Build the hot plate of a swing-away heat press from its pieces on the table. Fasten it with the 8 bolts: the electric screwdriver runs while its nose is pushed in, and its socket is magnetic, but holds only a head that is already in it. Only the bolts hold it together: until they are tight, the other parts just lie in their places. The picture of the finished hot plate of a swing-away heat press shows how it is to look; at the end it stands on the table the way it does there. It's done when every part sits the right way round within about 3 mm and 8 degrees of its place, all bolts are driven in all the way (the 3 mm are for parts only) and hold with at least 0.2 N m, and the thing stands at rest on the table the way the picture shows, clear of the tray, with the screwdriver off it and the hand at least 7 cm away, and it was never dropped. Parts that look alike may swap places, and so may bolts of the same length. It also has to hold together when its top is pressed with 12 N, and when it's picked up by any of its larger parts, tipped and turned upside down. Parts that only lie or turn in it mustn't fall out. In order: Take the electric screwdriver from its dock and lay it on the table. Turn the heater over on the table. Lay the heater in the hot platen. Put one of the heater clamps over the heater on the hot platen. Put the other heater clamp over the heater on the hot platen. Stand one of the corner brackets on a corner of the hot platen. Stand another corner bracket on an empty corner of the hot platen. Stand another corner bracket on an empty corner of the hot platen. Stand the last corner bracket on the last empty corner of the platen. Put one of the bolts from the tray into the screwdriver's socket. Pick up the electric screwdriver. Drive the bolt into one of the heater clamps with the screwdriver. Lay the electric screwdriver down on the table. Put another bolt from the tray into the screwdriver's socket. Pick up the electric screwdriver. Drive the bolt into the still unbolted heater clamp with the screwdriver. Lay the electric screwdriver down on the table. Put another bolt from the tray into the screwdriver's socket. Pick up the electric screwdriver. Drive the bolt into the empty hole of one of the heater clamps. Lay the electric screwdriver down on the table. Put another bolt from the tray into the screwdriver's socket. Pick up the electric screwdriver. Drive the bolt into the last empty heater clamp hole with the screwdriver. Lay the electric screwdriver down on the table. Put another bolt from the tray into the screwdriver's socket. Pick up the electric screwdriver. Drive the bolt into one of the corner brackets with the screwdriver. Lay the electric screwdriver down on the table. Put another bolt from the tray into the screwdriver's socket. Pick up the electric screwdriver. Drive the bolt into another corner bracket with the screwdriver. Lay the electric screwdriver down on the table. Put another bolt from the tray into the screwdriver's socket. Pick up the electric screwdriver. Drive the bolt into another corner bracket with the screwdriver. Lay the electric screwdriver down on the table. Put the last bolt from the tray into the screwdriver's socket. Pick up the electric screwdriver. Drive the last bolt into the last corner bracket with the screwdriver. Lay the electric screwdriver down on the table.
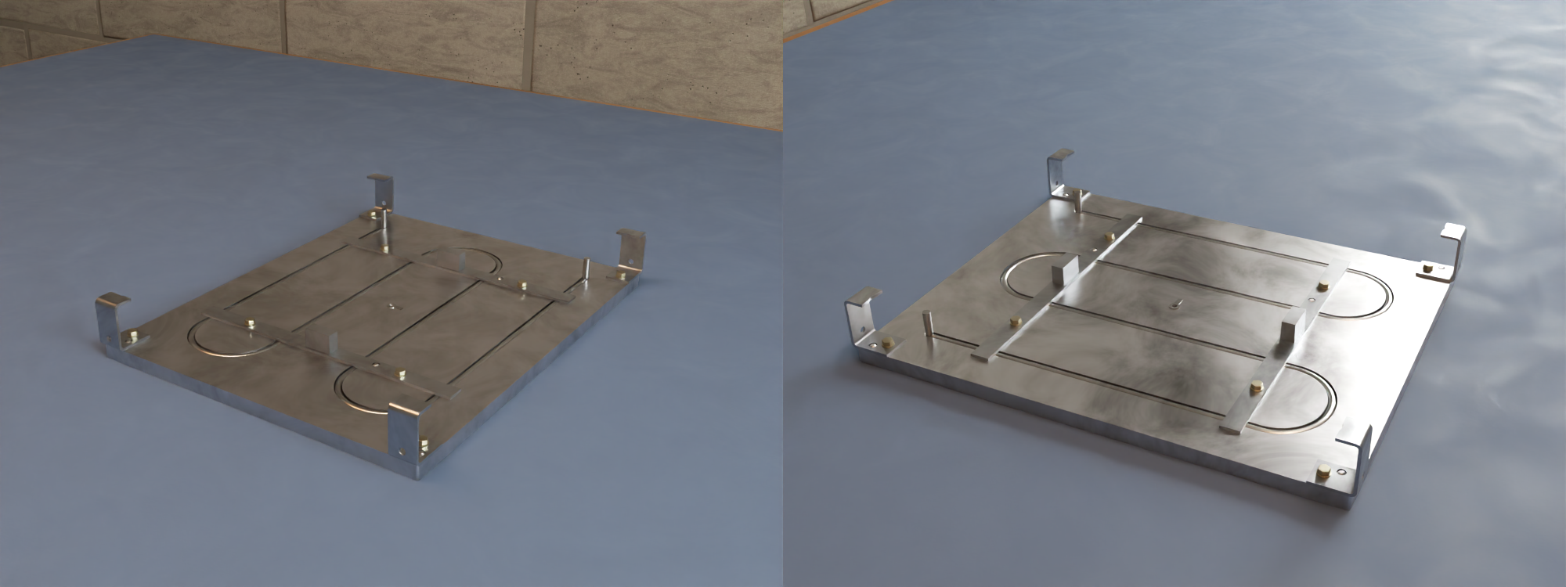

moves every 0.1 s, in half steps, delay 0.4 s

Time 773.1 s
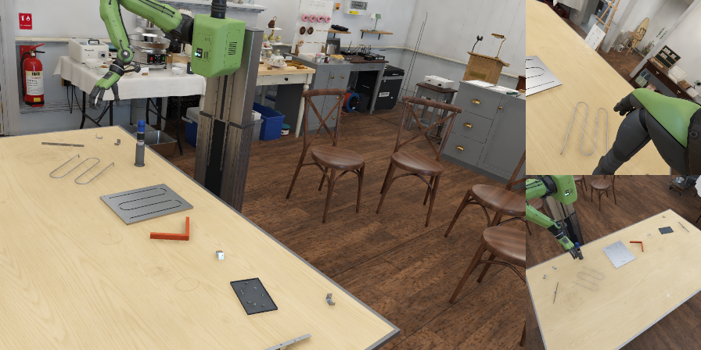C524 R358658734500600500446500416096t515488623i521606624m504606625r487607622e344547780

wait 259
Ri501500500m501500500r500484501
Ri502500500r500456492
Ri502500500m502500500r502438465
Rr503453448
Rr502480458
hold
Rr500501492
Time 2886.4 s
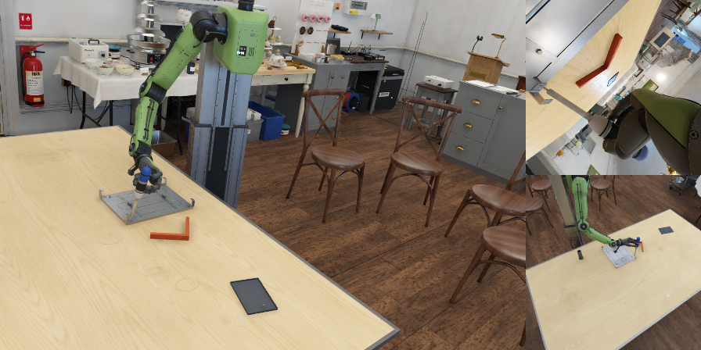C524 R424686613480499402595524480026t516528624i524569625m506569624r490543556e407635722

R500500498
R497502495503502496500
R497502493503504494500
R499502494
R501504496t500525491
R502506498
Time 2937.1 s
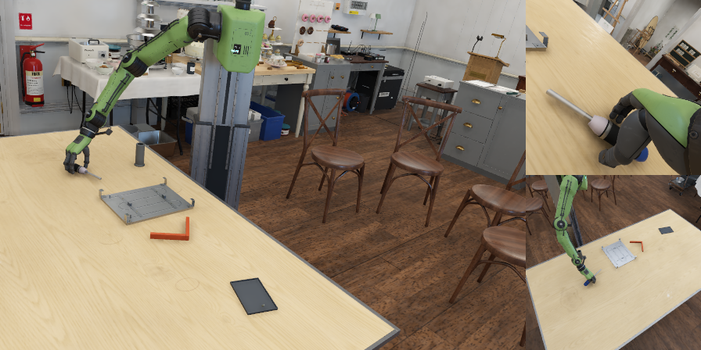C524 R339720701500600499450499413058t515510624i524583626m507583626r490540566e381614752

R500478500
hold
hold
R502500500
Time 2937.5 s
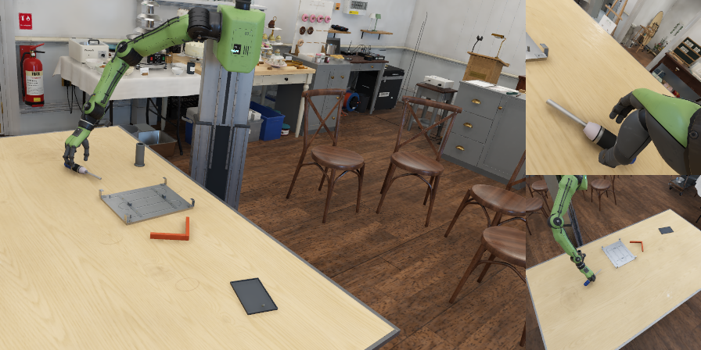C524 R339711701502600504451504413058t515510624i524583626m507583626r490541566e373603753

R502500500500500500500
hold
hold
hold
hold
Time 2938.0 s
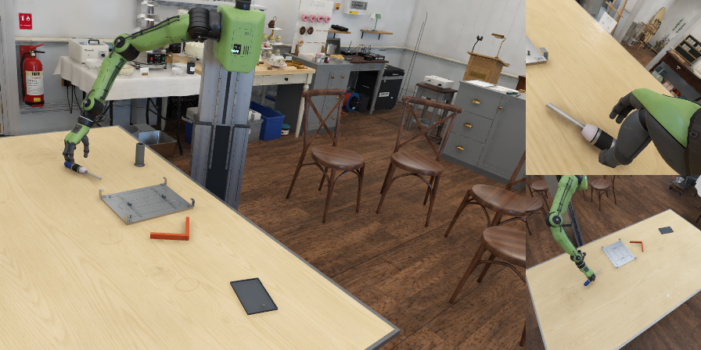C524 R339709701503600505451506413058t515510624i524583626m507583626r490541566e371599753

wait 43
Rt500499500i499502500m500499499
Rt500494501i498508501m499486494
Rt500486500i495515500m498470479
Rt500481499i494518498m499466462
Rt500484498i493513497m501477459
Ri496507498m501491472
Rm501499489
Rm500500496
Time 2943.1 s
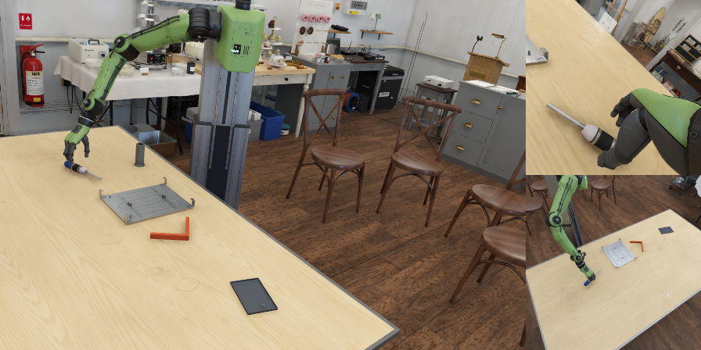C524 R339709701503600505451506413061t515504625i522592627m505566617r490541566e371599753

hold
hold
hold
hold
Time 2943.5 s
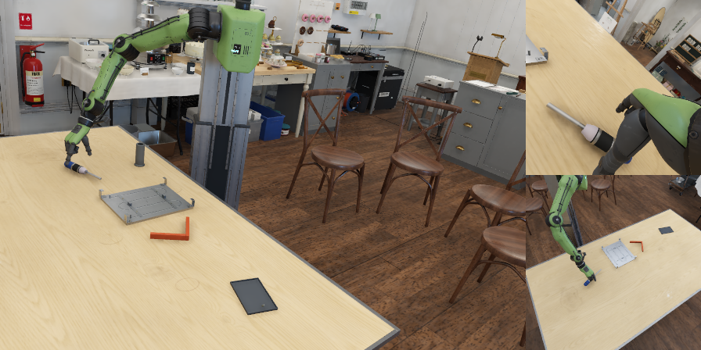C524 R339709701503600505451506413072t515488623i515606624m506544576r490541566e371599753

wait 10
R500498498t500503501i500497501
R499490482500500502500t500511502i500489502
R499482461497502506500t500511501i500489501
R501472433494506509500t500512500i500487497
R507466412492514511500t500509496i500489491
R514468405488522510500t500510491i501486483
R521474410486530510500t501512483i501489486
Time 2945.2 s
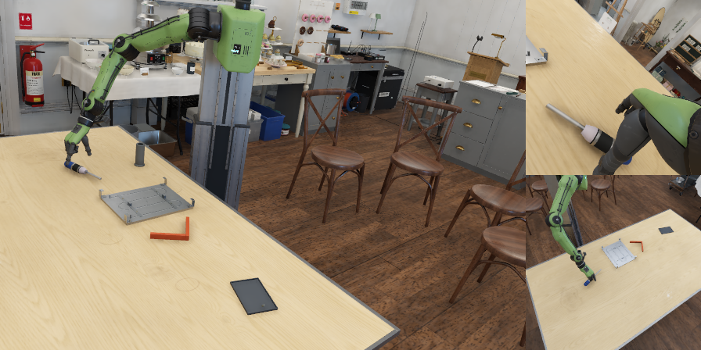C524 R339708700503600505451506413066t515492624i515601625m506544575r490541566e371599752

R527480425486534508500t501509486i501490492
R531486436485536504500t501511491i501490498
R532490447486536502500t501510497i502488500
R531490451488536500500t501510499i501488500
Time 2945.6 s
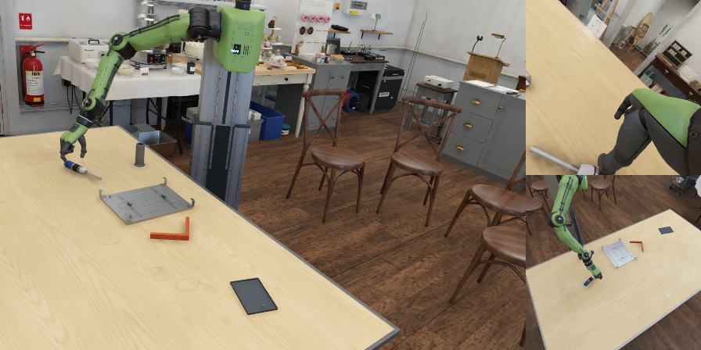C524 R340702683497600500443498418041t515507621i516582616m506544575r490541566e370597746

R530490454490534500500t501509500i501495500
R527492460492532499500i500496500
R519494475494520499500t500506500
Rt499499499i500497499
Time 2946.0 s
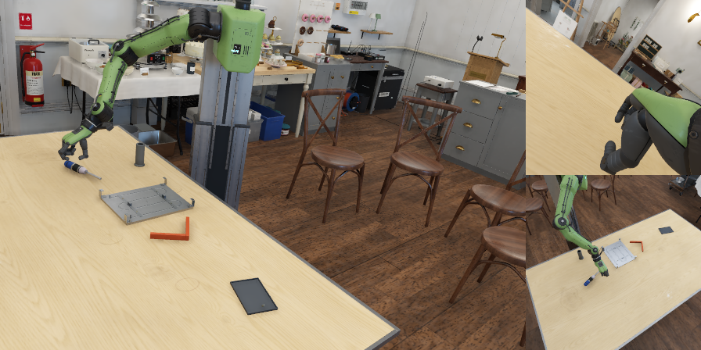C524 R346699669492599492424489436020t517521607i517568608m506544575r490541566e373604743

Rt500503497i501491496m500500498r500500498
Rt501511493i503485491m500500497r500500497
Rt502517491i503483489m500500497r500500497
Rt500497503i499507504m500500502r500500502
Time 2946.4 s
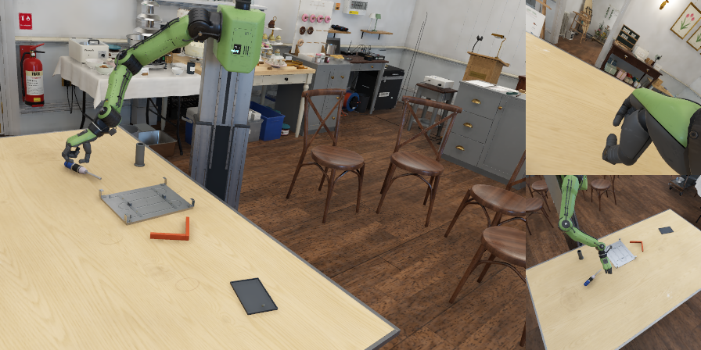C524 R351697661490599488412486454007t518531607i518561608m506544574r490541566e378612740

R503500496t500496505 B500500505
R511500486500498500500 B500500516
R525498470500494500500 B500500531
R541498452500490500500i499501500 B500500545
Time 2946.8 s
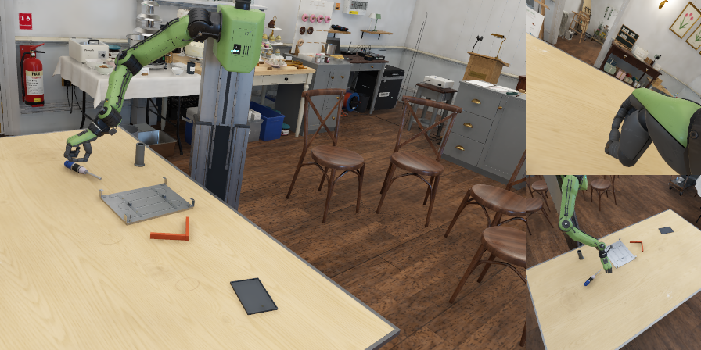C524 R351697661490599488412486454000t518538602i520550602m506544572r490541563e378612740

R550498446502488500500 B500500557
R553498450502488498500 B500500567
R550496460500488498500 B500500574
R539496472500490498500 B500500577
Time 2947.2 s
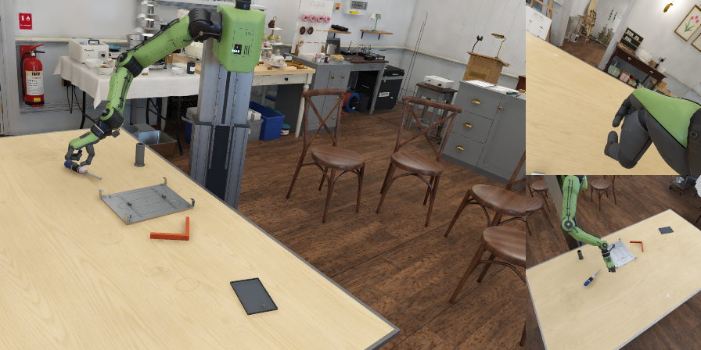C524 R358697653492599487415486449003t518534607i519560608m506544574r490541566e380614735

R527498484 B500500577
R511500494500498500500 B500500574
R498500500 B500500569
R485500507500502500500 B500500561
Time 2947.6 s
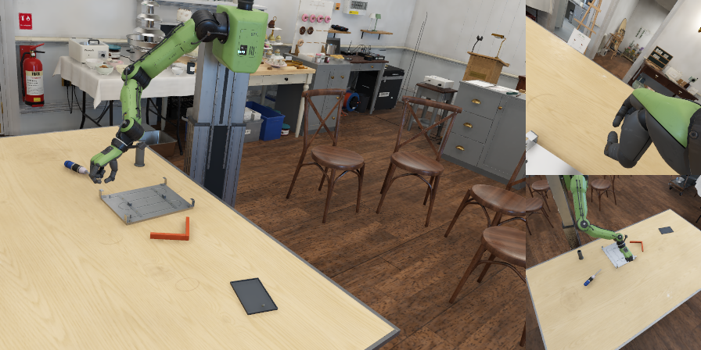C524 R392697623496599486432487428003t518534607i518560608m506544574r490541566e394620712

R469500513500506500500 B500500550
R455500517498508500500 B500500537
R440500520498510500500 B500500522
R431500523498512500500 B501500509
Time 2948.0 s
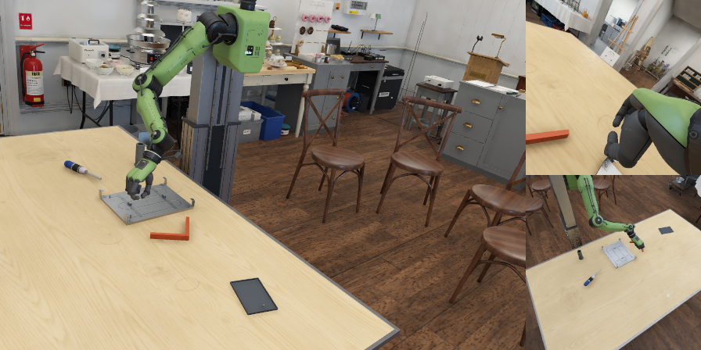C524 R428697605499599486451487414003t518534607i518560608m506544574r490541566e409622693

R432500521498514502500 B506500501
R446502517500510502500 B514500500
R472502509500506500500 B524500502
B533500504
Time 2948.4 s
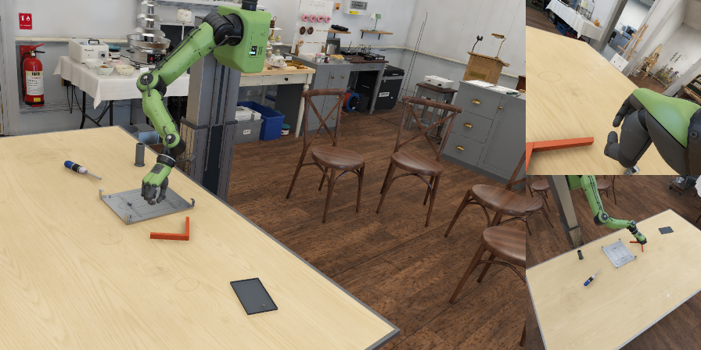C524 R438697602500599485456487411003t518534607i518560608m506544574r490541566e412618686

R507502495 B542500505
R509502497 B549500506
R506502499 B556500506
R507500497500498502500 B561500507
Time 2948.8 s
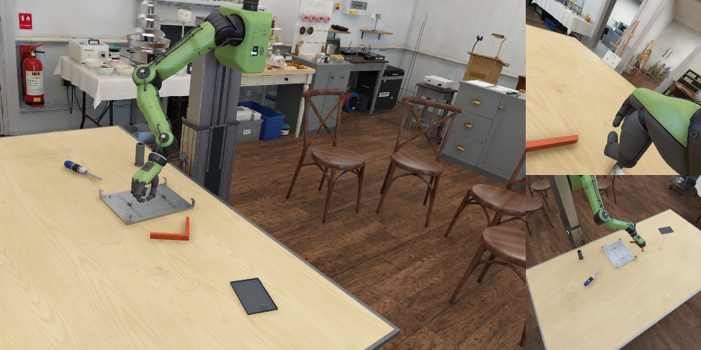C524 R430697602499599484450486414003t518534607i518560608m506544574r490541566e411612683

B566501508
R507500497 B570501509
R506500499500500500500 B572501507
R500500500 B573500506
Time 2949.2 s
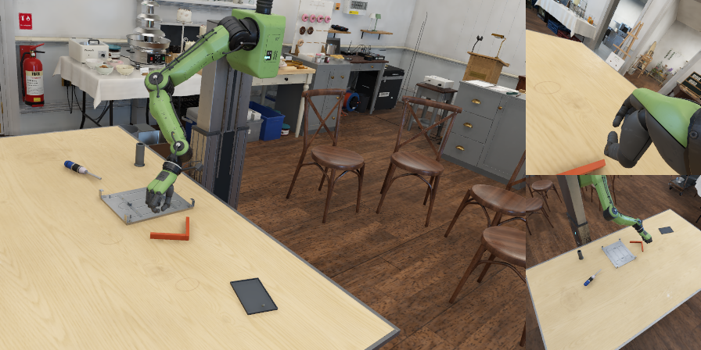C524 R447697587499599484451486414003t518534607i518560608m506544574r490541566e426613668

B572500507
B571501508
R504500501 B569501509
R504498501 B565501506
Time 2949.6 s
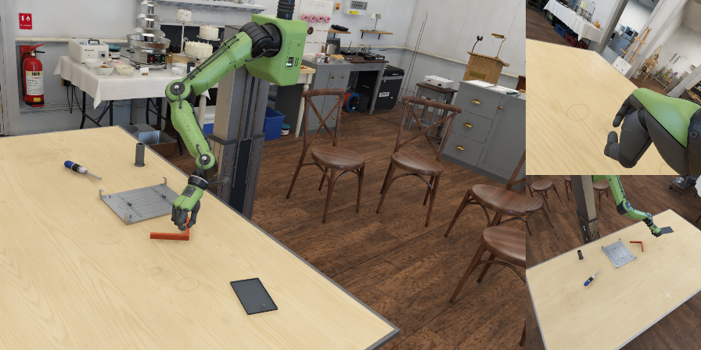C524 R473697565499599484454486412003t518534607i518560608m506544574r490541566e449613646

R498500502 B560500504
R491498503 B553500505
R491498505 B546500505
B539500505
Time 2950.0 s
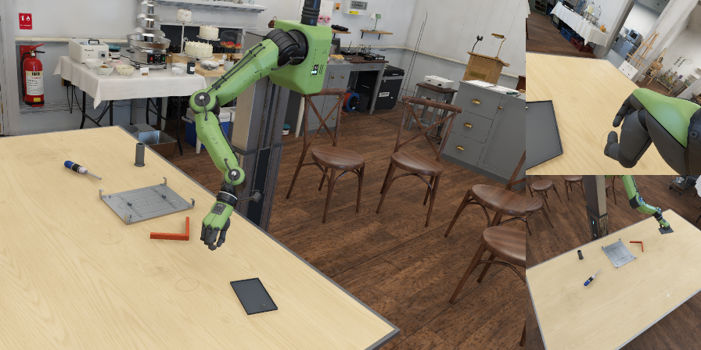C524 R498697544500599484456486411003t518534607i518560608m506544574r490541566e473613625

B531500503
R497500504500502500500 B521500503
R493500503 B512500502
R491498505
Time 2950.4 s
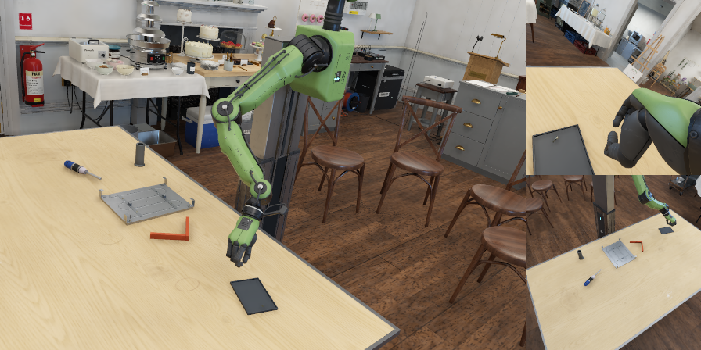C524 R517697528500599484458486411003t518534607i518560608m506544574r490541566e490613609

R489496504
R493498503
R498500502
hold
